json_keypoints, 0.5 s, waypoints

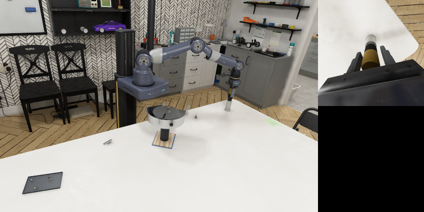R 475 515 139, 0 -1 -100, -74 68 0, 52. Base. Camera 1184 -895 776, -64 61 -46, 67 74 5
{"arm": {"points": [475.8, 515.8, 258.5, 501.9, 490.5, 138.6, 448.8, 539.4, 138.5]}, "base": [0.0, 0.0, 0.000]}

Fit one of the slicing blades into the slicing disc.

{"arm": {"points": [476.2, 516.5, 306.0, 502.4, 491.1, 186.1, 449.3, 540.1, 185.9]}}
